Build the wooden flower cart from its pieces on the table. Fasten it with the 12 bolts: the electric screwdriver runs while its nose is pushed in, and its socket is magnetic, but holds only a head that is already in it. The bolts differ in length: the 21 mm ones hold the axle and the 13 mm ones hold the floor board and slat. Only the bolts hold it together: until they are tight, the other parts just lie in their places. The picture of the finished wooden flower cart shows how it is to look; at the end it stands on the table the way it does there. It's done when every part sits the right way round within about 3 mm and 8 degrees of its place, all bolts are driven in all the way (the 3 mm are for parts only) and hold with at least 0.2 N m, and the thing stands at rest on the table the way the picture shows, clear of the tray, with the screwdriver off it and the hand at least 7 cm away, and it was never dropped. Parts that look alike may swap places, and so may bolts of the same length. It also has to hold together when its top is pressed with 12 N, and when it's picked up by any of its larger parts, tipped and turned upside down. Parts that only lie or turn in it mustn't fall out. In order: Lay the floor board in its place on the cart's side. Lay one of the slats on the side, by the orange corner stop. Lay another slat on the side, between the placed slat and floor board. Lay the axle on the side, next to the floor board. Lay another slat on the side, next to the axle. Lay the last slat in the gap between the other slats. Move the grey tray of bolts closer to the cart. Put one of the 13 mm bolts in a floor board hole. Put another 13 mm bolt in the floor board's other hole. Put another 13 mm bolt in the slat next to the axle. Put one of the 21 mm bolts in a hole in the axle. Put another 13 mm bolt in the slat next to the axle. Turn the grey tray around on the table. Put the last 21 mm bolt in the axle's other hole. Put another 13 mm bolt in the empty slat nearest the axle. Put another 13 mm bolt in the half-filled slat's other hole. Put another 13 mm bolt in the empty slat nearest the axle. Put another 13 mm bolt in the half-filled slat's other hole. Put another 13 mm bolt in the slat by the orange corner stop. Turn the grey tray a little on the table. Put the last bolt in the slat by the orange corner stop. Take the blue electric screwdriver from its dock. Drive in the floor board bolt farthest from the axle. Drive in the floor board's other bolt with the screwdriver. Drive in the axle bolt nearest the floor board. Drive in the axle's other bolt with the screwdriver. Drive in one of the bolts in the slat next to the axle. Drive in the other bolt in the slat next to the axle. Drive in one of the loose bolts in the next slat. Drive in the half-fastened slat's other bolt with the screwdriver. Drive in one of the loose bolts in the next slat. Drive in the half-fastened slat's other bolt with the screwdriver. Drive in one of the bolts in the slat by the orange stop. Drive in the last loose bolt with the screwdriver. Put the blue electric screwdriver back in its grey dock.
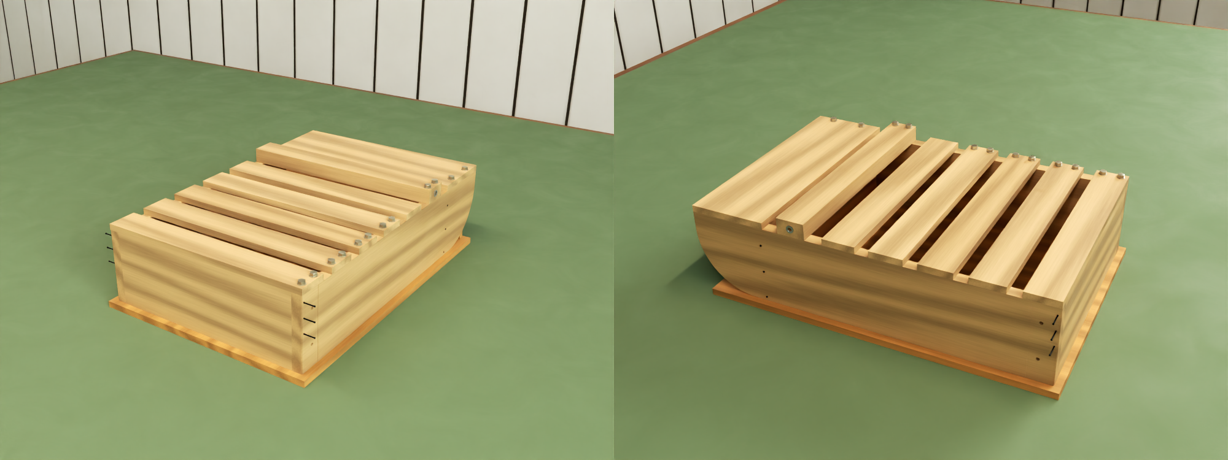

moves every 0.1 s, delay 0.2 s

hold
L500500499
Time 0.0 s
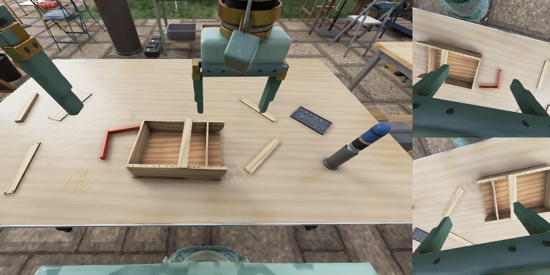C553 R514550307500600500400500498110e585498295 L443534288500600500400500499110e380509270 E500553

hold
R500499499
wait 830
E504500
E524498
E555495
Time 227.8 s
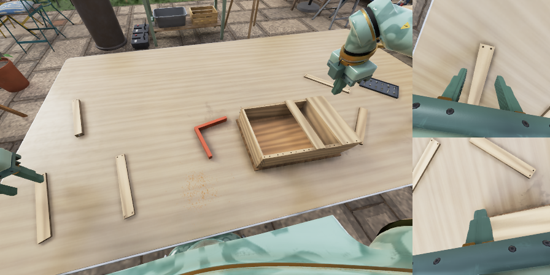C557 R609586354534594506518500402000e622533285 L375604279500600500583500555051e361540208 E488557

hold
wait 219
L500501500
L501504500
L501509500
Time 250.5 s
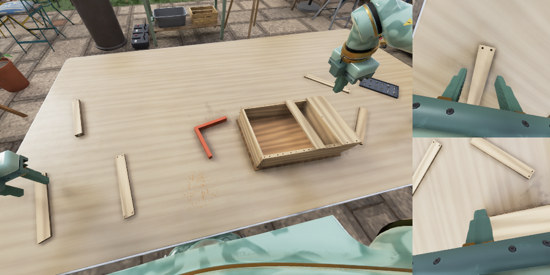C557 R608585354534594506518500402000e622533285 L375610279500600500583500555051e361542209 E488557

L500506500
L500503500
hold
hold
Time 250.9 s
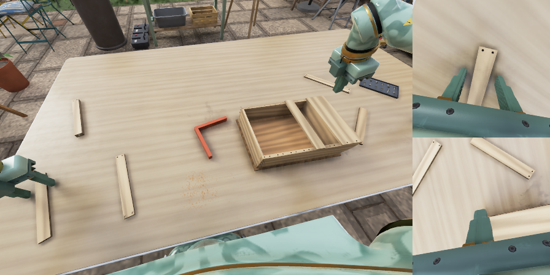C557 R609585354534594506518500402000e622533285 L375614279500600500583500555051e361543209 E488557

L500499500500500500460
L500499500500500500460
L500500500500500500467
hold
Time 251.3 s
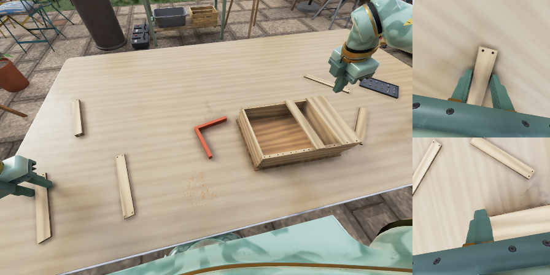C557 R609585354534594506518500402000e622533285 L375614279500600500583500555027e361543209 E488557

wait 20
L500498500
L501495500
L500491500
L500487499
L500481499
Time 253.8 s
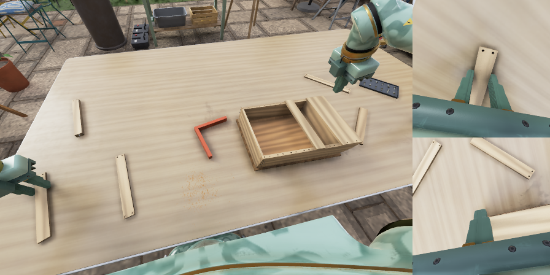C557 R609585354534594506518500402000e622533285 L375612279500600500583500555027e361543209 E488557

L499476500
L499474500
L500475499
L501480499
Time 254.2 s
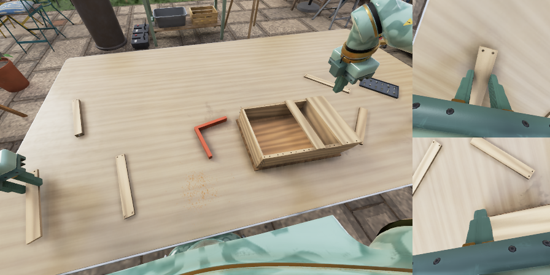C557 R609585354534594506518500402000e622533285 L375604279500600500583500555027e361539208 E488557

L500486499
L500493499
L500497500
hold
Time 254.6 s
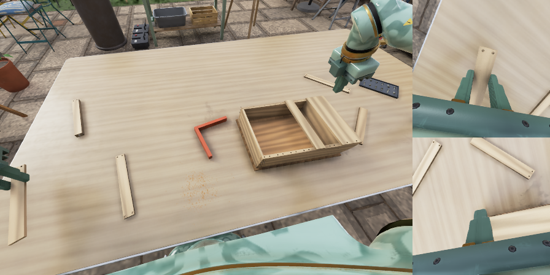C557 R608585354534594506518500402000e622533286 L375596279500600500583500555027e361538208 E488557

hold
hold
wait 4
B500495500
B500483500
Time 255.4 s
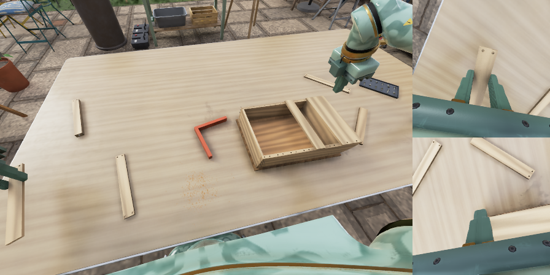C557 R609585354534594506518500402000e622533285 L375596279500600500583500555027e361538208 E488557

B500469500
B500458500
B500452500
B500449501
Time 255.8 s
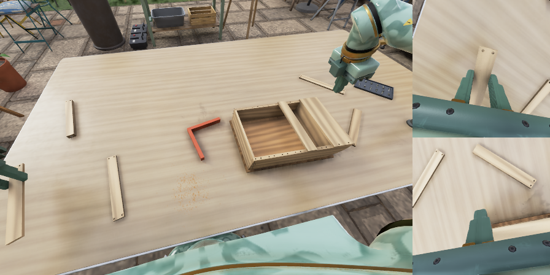C556 R619585353534594506517500402000e632532285 L385596279500600500584500555027e371537208 E488557

R500499499 B500450501
B500455500
B500465499
R498498499500499500500 B500478500
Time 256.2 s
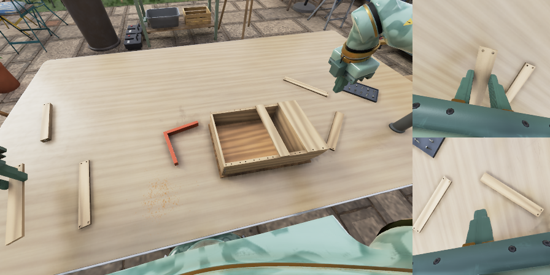C557 R616586353534594506517500401000e628533285 L382596280499600500584501555027e367538209 E488557

hold
R498498499500500500500
hold
hold
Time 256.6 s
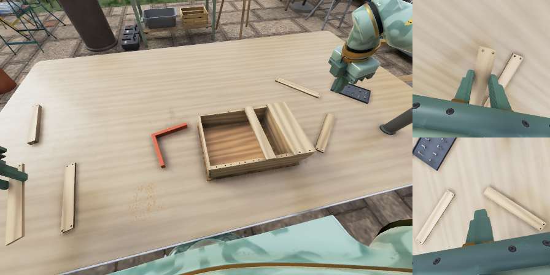C557 R609584353534594506518500402000e623532285 L376595278500600500583500555027e362537208 E488557

R501500500
hold
hold
hold
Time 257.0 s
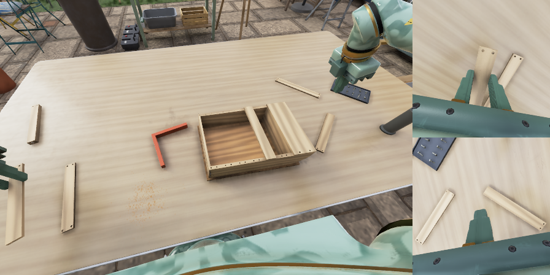C557 R609584354534594506518500402000e623532285 L376595278500600500583500555027e362537208 E488557

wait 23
L501499500500501500500
L505497500500504500500
L512494501500509500500
L521489503500516500500
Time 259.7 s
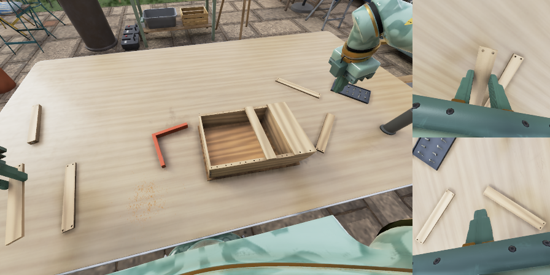C557 R610584354534594506518500402000e623532285 L377595279500600500584500554027e362538208 E488557

L528486504500522500500
L535484505500528500500
L539483506500532500500
L541482506500533499500
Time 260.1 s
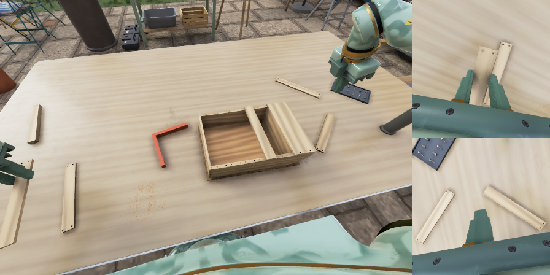C557 R610584354534594506518500402000e623532285 L386590280499600500595501530027e362543214 E488557

L541483506499533499500
L541485506500533500500
L542487506500534500500e507498538
L541488507500534499500e508491538
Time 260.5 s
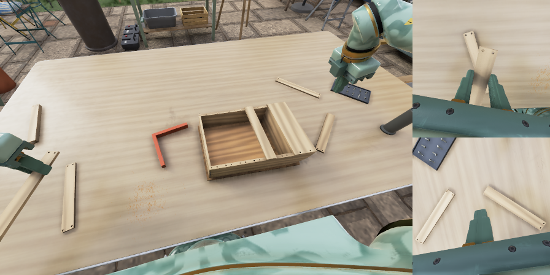C557 R610584354534594506518500402000e623532285 L404583283499600500598501481027e364548228 E488557

L540488508500533499500
L539491508500533499500
L540493507500533499500
L541493507500533499500
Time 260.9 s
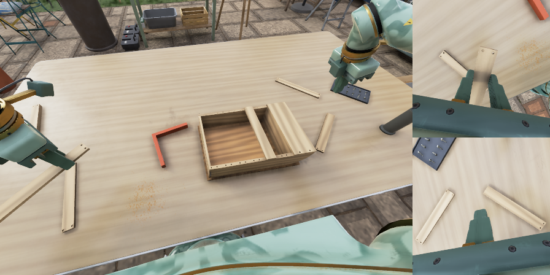C557 R610585354534594506518500402000e623532285 L421578287499600501576501435027e368546246 E488557

L542494507500533500500
L543496507500533500500
L544497507500533499500
L543497506500533499500
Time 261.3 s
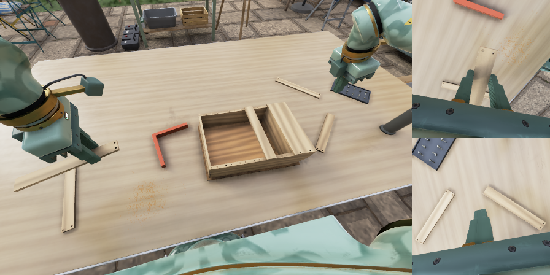C557 R610585354534594506518500402000e623532285 L439576290499600500536501407027e378543263 E488557

L541499505500533499500
L540501505501533499500
L540503505501533499500e532498525
L540504507500533499500
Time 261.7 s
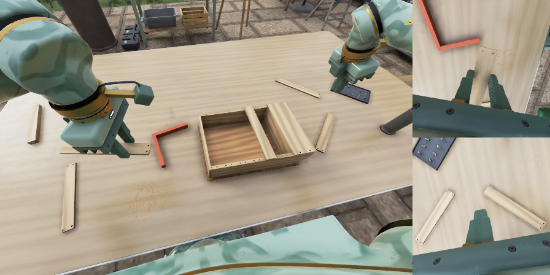C557 R610585354534594506518500402000e623532285 L458575292500600500486500401027e392539277 E488557

L539504508500533499500
L539505507500533499500
L540506506501533499500
L541507507501533499500e536498515
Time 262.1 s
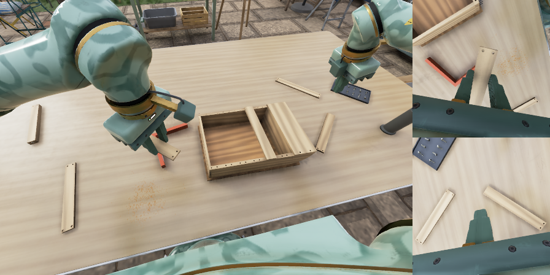C557 R610585354534594506518500402000e623532285 L475577295500600500440500420027e406536286 E488557

L541509508500533499500
L537511508500530499500
L531513506501526499500
L524515503501519499500
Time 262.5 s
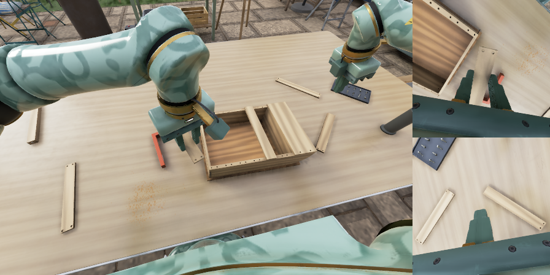C557 R610584354534594506518500402000e623532285 L492581298500600500409500458027e422535292 E488557

L516516501500512499500
L508515501500506499500
L503513500
L501509500
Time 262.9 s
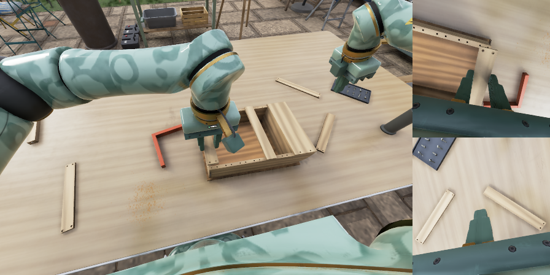C557 R610584354534594506518500402000e623532285 L501587299500600500402500482027e429537293 E488557

L500505499
hold
hold
L500500500
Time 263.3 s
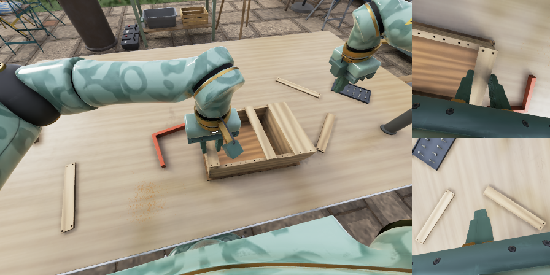C557 R610584354534594506518500402000e623532285 L502591299501600500402501483027e429539293 E488557

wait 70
L500500499
L500502499e501505499
L501504499
L501504500501501500500
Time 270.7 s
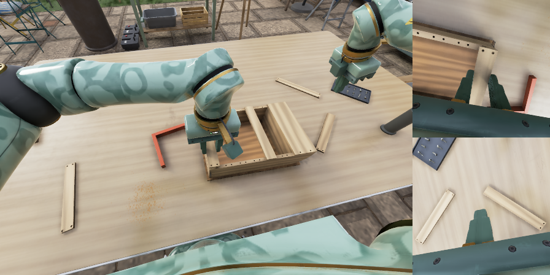C557 R610584353534594506518500402000e623532285 L502591300501600500402501482027e429539293 E488557

L500504500
L500503500
hold
L500501499
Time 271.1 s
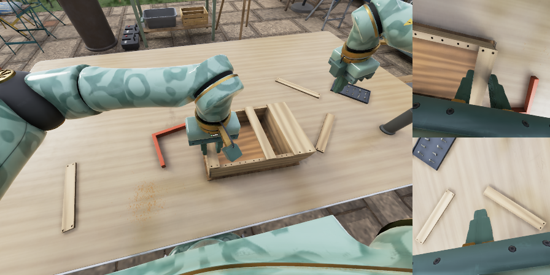C557 R610585354534594506518500402000e623532285 L502594300501600501401501483027e429541293 E488557

L500501499
hold
hold
hold
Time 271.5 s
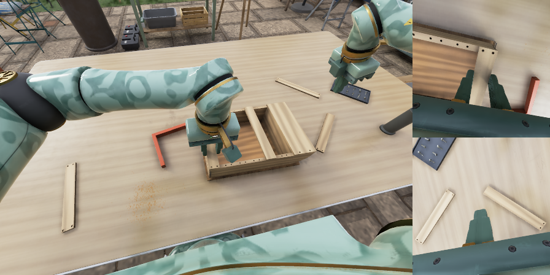C557 R610585354534594506518500402000e623532285 L502594300501600501401501483027e429541293 E488557

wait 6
L500500500500500500514
L500500500500500500506
hold
hold
hold
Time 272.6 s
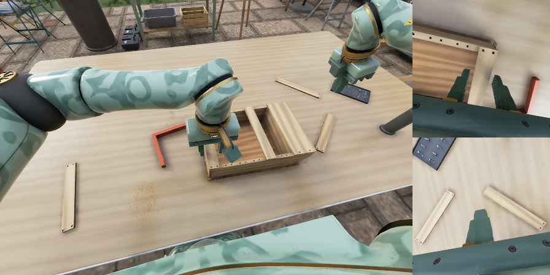C557 R610585354534594506518500402000e623532285 L502594300501600501401501483033e429541293 E488557

hold
L500499499
L500497499
L500494500
L500491500
L500488500500500500508
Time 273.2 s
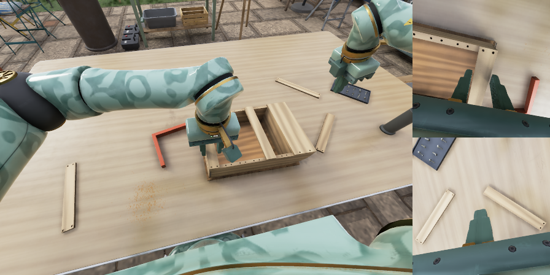C557 R610585354534594506518500402000e623532285 L502593300501600501401501483033e429541293 E488557

L500487499
L500489499500500500507
L500492499
L500495499
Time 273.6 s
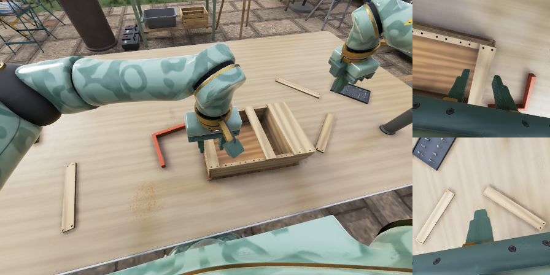C557 R610585354534594506518500402000e623532285 L502588300501600501401501483048e429537293 E488557

hold
hold
hold
hold
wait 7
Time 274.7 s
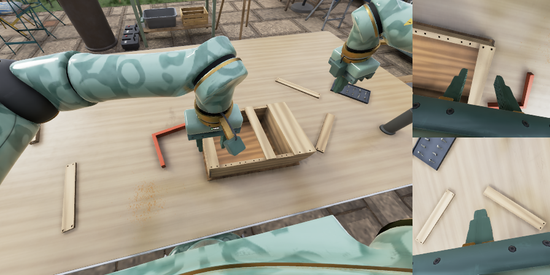C557 R610585354534594506518500402000e623532285 L502587300501600501401501483048e429537293 E488557

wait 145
R500497500 L500498499
R500493500 L500496499
R500490499499497500500 L499492500500499500500
R500489497498493500500 L498489500
R499491495495487500500 L494486500500496500500
R498494494493481501500 L489484498500492500500
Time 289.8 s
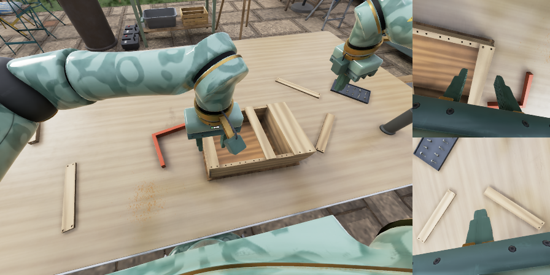C557 R610582354534594506521499402000e623531285 L502585300501600501402501483048e429535293 E488557

R498498492491475501500 L482484498500487500500e484498497
R498502490490471501500 L477485498500483500500
R498504490490469501500 L474486498499480500500
R498505490490468501500 L473486499499479500500
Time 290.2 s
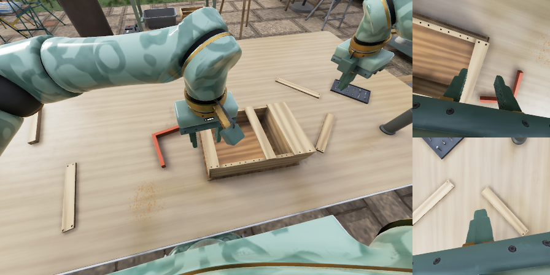C557 R609580351531595506550489414000e625530282 L496579300501600501405501468048e422533292 E488557

R498505490490468501500 L472486500500479500500
R498505489490468501500 L471487498500479500500
R497504490491468502500 L472489497500478500500
R497504490492468502500 L472491496499478501500
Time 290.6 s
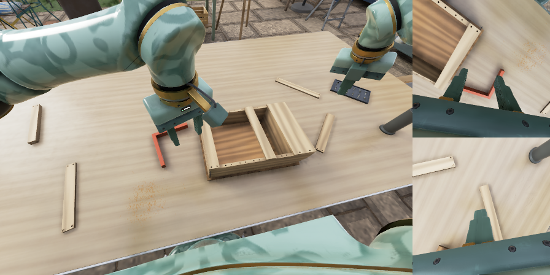C557 R608583347527596505584479450000e627531279 L484573300501600501420502441048e411532288 E488557

R498505490492468502500 L472490497499479501500
R498505489492468502514 L472490498500479500500e478501489
R498505489492468501508 L472490498500478500500
R498505489492467501514 L473490498499478500500
